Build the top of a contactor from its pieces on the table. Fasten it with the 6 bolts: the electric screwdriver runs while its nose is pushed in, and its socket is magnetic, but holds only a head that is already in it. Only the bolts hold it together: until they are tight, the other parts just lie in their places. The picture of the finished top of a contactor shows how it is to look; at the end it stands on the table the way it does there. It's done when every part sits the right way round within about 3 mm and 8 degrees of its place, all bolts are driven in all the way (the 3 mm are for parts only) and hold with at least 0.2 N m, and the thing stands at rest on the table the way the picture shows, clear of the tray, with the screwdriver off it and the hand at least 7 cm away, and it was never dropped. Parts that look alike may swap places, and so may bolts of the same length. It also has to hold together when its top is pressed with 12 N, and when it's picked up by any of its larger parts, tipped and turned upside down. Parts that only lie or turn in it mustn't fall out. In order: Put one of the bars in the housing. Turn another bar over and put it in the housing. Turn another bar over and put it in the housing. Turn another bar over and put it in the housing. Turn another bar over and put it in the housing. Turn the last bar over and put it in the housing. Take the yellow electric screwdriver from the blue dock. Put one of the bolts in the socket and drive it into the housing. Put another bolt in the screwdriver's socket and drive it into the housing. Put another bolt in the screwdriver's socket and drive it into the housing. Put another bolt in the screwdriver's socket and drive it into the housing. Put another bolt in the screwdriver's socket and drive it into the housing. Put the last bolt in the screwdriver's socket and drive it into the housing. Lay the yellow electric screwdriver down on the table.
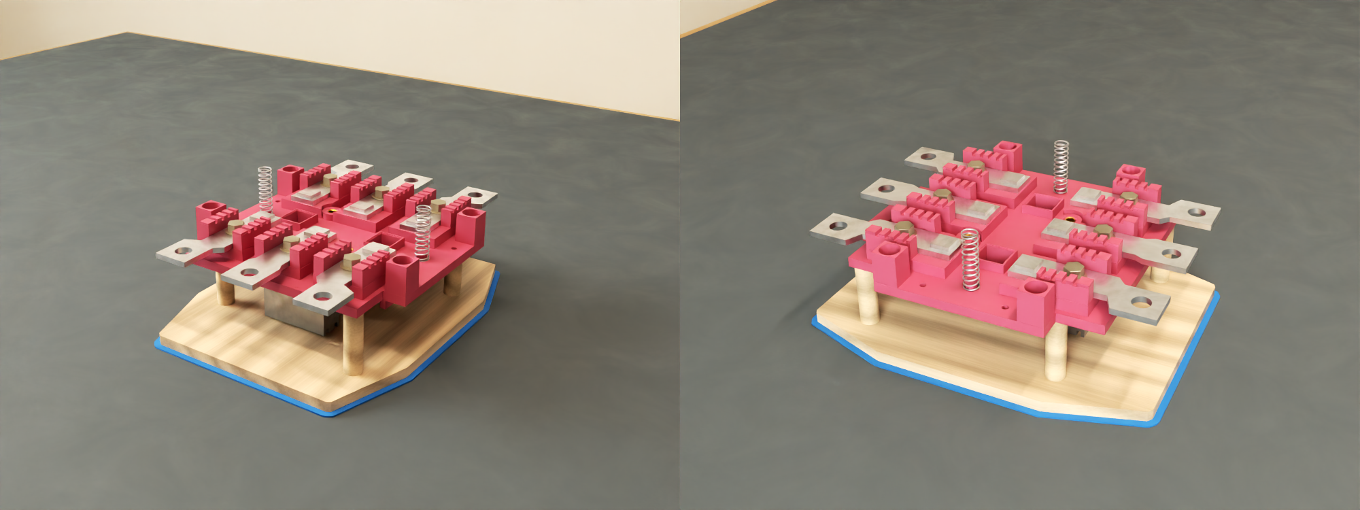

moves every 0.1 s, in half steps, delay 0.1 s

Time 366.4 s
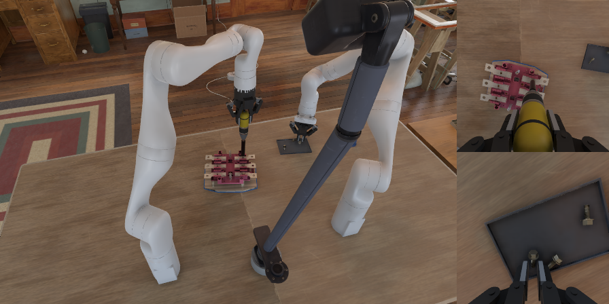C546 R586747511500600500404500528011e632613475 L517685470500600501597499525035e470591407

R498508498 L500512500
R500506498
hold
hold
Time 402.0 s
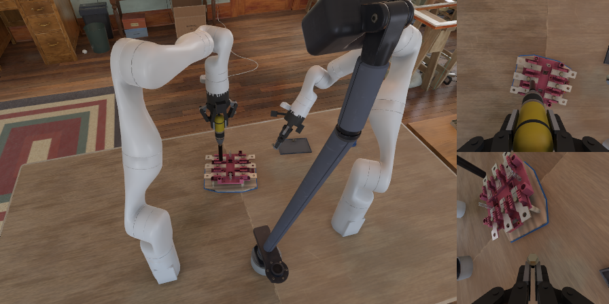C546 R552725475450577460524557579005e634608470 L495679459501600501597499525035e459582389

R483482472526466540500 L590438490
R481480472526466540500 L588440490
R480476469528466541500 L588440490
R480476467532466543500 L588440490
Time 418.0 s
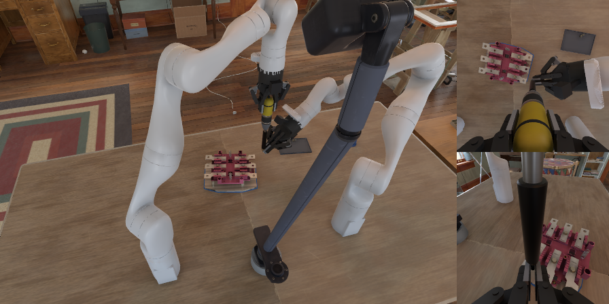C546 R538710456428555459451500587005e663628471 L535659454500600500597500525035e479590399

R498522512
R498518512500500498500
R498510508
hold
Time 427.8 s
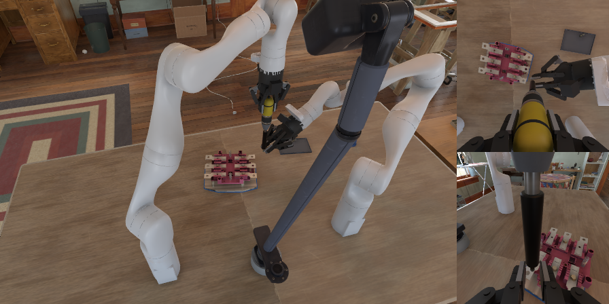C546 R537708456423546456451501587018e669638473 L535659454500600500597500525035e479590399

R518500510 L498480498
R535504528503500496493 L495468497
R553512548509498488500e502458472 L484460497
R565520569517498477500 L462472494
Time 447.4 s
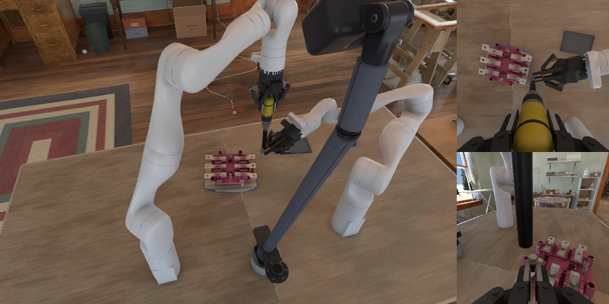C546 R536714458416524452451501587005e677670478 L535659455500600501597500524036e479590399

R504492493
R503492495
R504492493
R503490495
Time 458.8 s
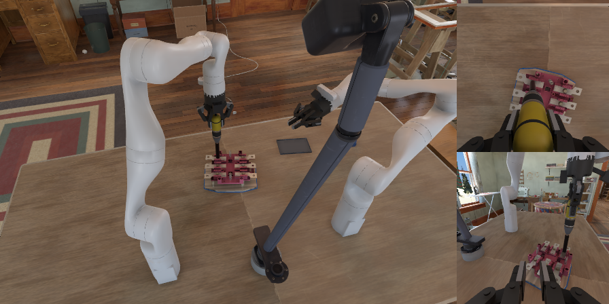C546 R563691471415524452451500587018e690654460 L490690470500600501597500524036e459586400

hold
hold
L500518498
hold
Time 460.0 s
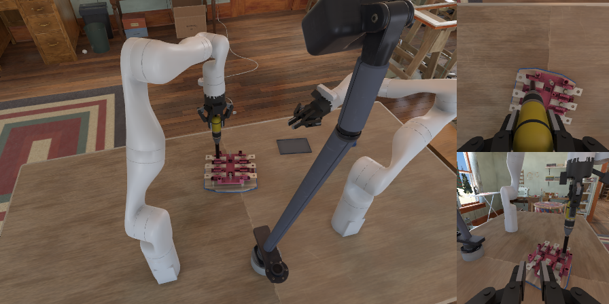C546 R563691471415524452451500587018e690654460 L490691470500600501597500525036e460586401

L498516498
hold
hold
hold
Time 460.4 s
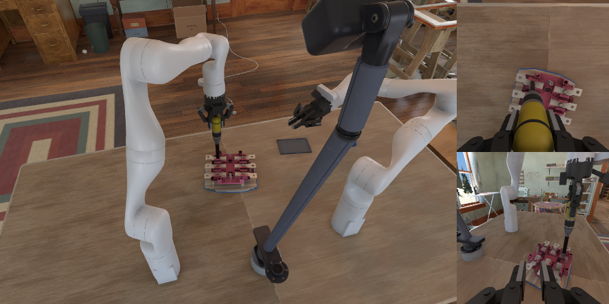C546 R563691471415524452451500587018e690654460 L490691470500600502597499525036e459586400

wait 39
L498508498
L498494498
L495476497500502498500
L485462495503504496500
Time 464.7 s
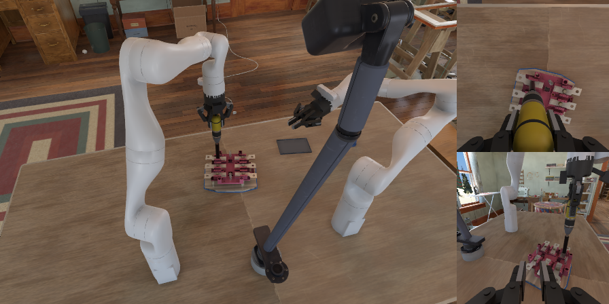C546 R563691471415524452451500587018e690654460 L490689470500600502597499524036e459586400

L473450494507508493500
L462462496512512490500
L455480493515516489500
L450488494517518485500
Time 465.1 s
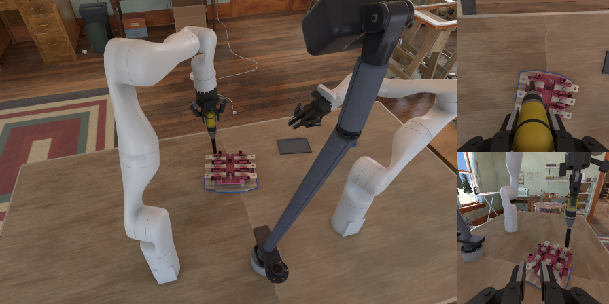C546 R563691471415524452451500587018e690654460 L484683469506600508598493517036e454582392

L450492494517518485500e457484442
L448500493517518487500
L452504494517516487500e467490454
L456506495517514489500
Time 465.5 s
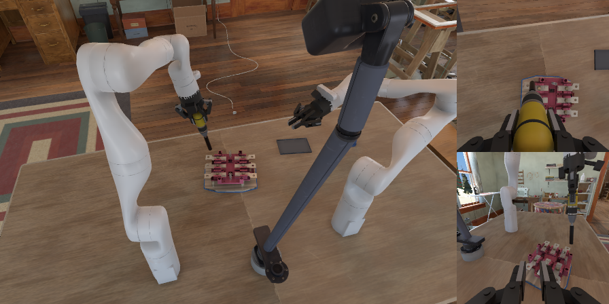C546 R563691471415524452451500587018e690654460 L475682468516597517598483504036e446579381

L460508494517514489500e474496466
L466512495516514491500
L466516495516512491500e478498479
L470518496514512493500
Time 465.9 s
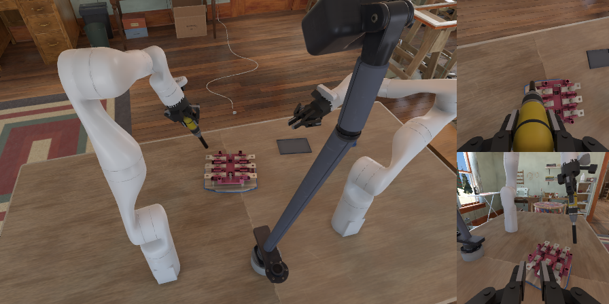C546 R563691471415523452451500587018e690654460 L466685467527592528596475490036e441578373

L470520496514512493500e475502491
L474524497516512493500
L472526496516510493500e464504497
L474522497516510493500
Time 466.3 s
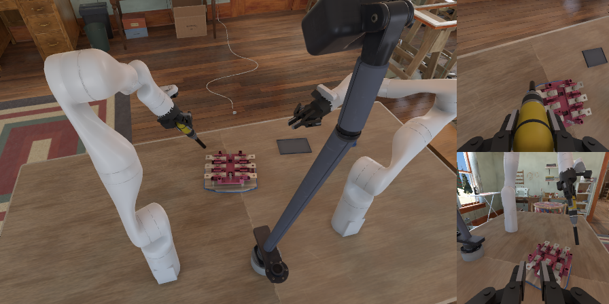C546 R563691471415524452451500587018e690654460 L460690466534587535594472478036e436578371

L472522496514510493500e449508500
L473524494514512493500
L471526494516512493500e425518499
L470528496518512491500
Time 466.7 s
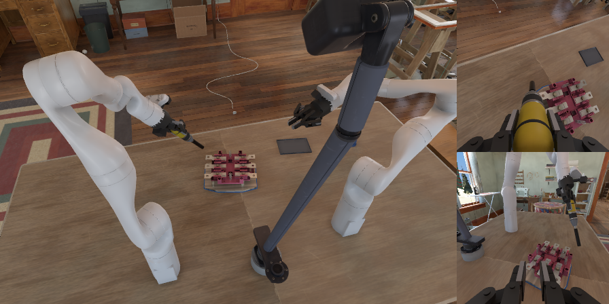C546 R563691471415523452451500587018e690654460 L454695465541581541590471468036e427579371

L468530495520512492500e379540491
L466530495522512492500
L466530495522512492500
L464532495522512492500
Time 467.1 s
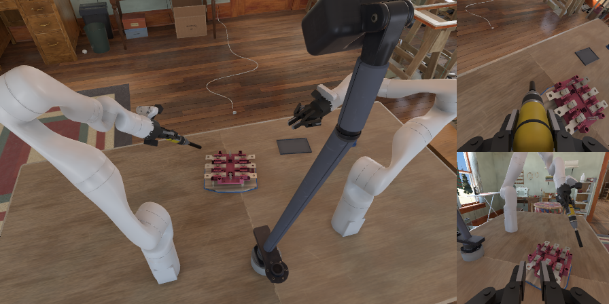C546 R563691471415523452451500587018e690654460 L448701464548573549586472456036e404587370

L466532495522510492500
L468530495522510492500
L468530495522510494500
L466532495524510495500
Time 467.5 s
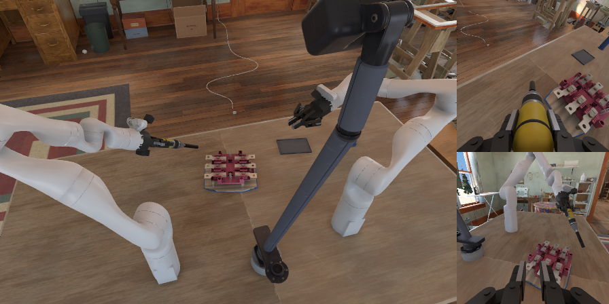C546 R563691471415524452451500587018e690654460 L441708463556562555580476446036e378604365

L466532495526508493500
L462534496528508493500
L458536493530510494500
L453540492532512494500
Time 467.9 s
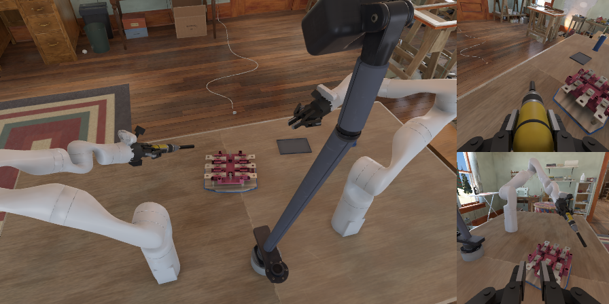C546 R563691471415524452451500587018e690654460 L433715462562549562576485437036e358628355

L450546494532510492500
L454556497530508494500
L464560497527506495500
L480550498517504497500
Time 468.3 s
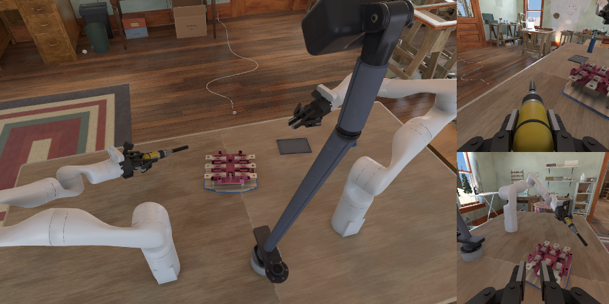C546 R563691471415524452451500587018e690654460 L423726461568531567571497429036e347659344

L494538499
L500526498
L498524498
L496524497
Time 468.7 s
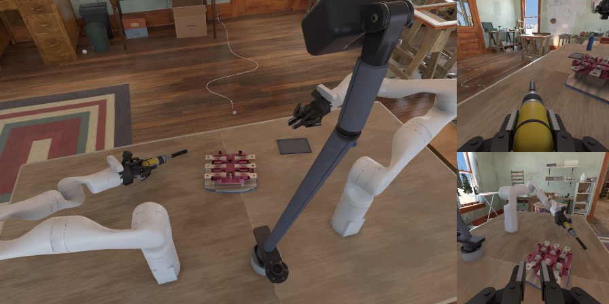C546 R563691471415524452451500587018e690654460 L422733460569528567570500429036e345673341

L498526498
L499530496
L497534495
L496536497
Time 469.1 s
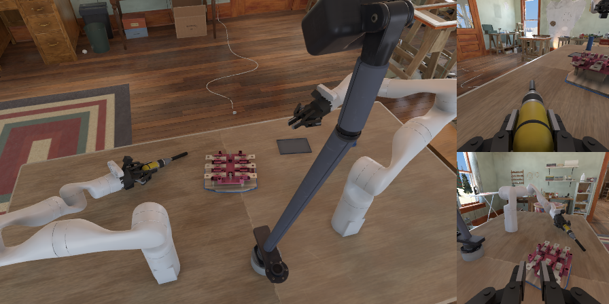C546 R563691471415524452451500587018e690654460 L421739460569525568570500428036e345680340

L496534499
L496532499
L496526499
L498516498
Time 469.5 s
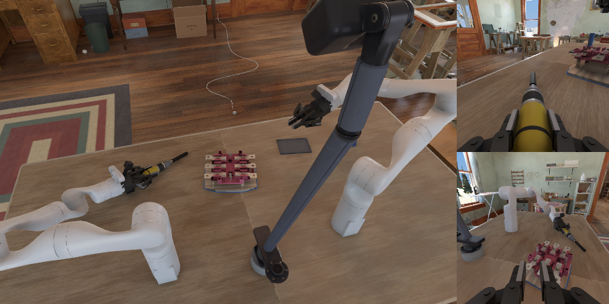C546 R563691471415524452451500587018e690654460 L420745459569525568570500429036e345685340

L500510498
hold
hold
hold
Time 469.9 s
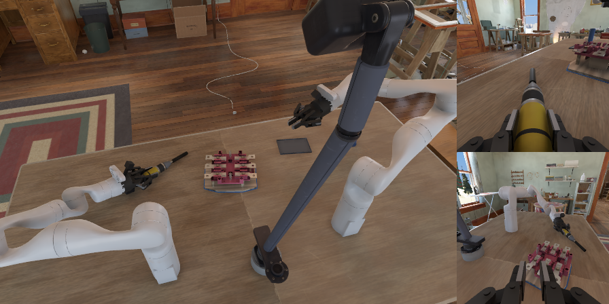C546 R563691471415524452451500587018e690654460 L420746459569528567570500428036e345683342

L500506498
hold
hold
hold
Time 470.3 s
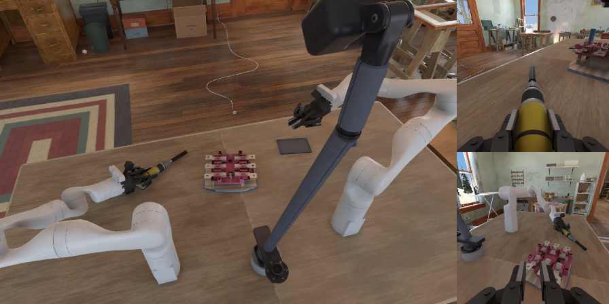C546 R563691471415524452451500587018e690654460 L420747459569529567569501428036e345683341

hold
L503504496503498495526
hold
hold
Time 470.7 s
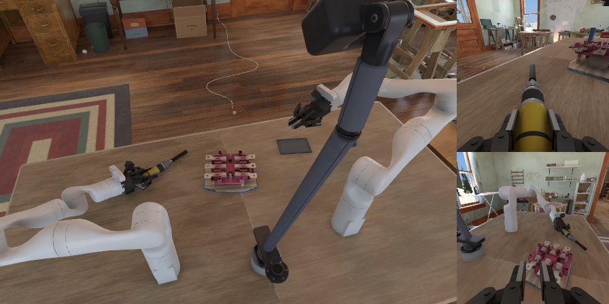C546 R563691471415524452451500587018e690654460 L420747459569529567570501428036e345683342

hold
hold
hold
hold
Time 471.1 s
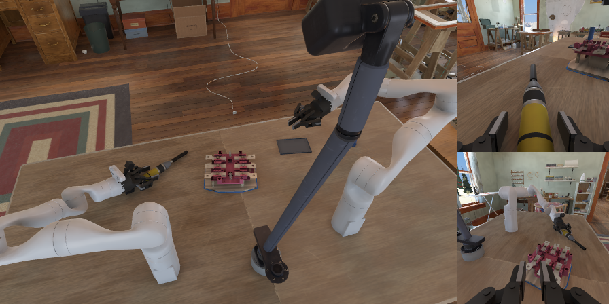C546 R563691471415524452451500587018e690654460 L420747459569529566569501428062e345682342

L495498493
L487490485
L471472472
L461452463
L465428470
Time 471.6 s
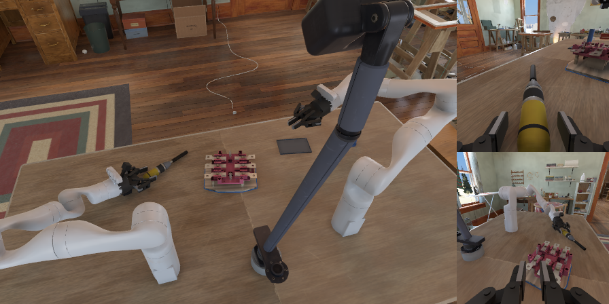C546 R563691471415524452451500587018e690654460 L417744456569528567570500428062e346681338

L483410484
L501402496
L502408502
L505428505
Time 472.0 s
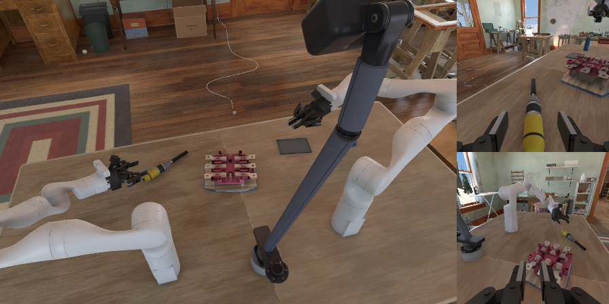C546 R563691471415524452451500587018e690654460 L413728452568528567570501429062e348665331

L501454504e510460500
L502478502
hold
hold
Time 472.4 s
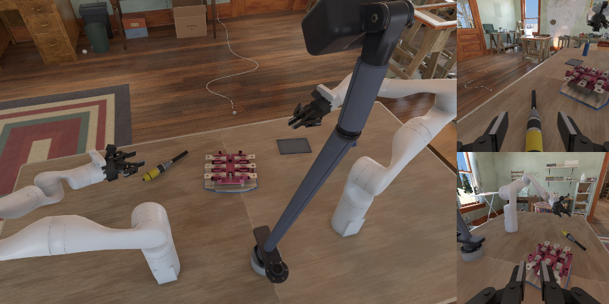C546 R563691471415524452451500587018e690654460 L413717452568528567570501429062e350655331

hold
hold
hold
hold
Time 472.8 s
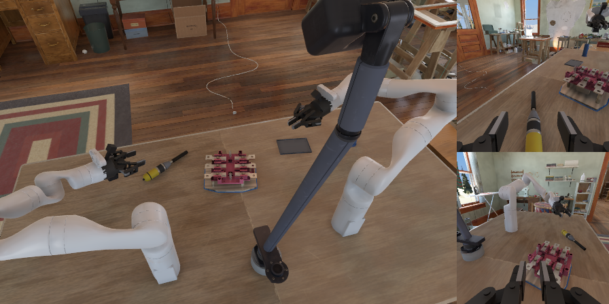C546 R563691471415524452451500587018e690654460 L413716453569528567570501428062e350656331

hold
hold
hold
hold
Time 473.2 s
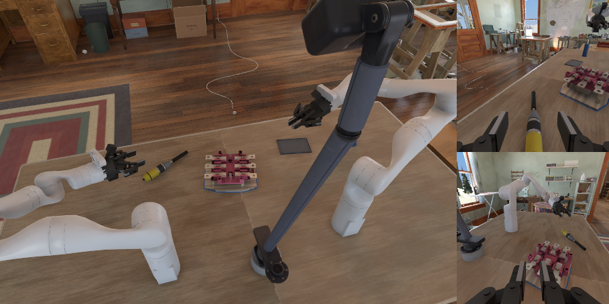C546 R563691471415524452451500587018e690654460 L413717453569528567570501428062e350656331

hold
hold
hold
hold
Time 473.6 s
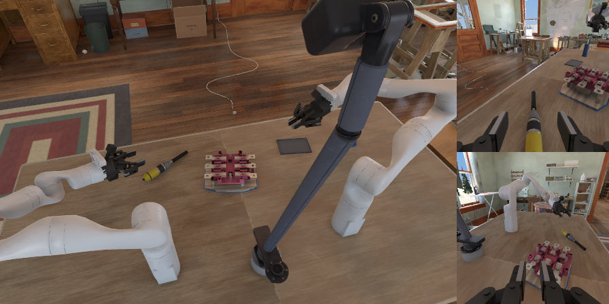C546 R563691471415524452451500587018e690654460 L413717453569527567570501428062e350656331

done
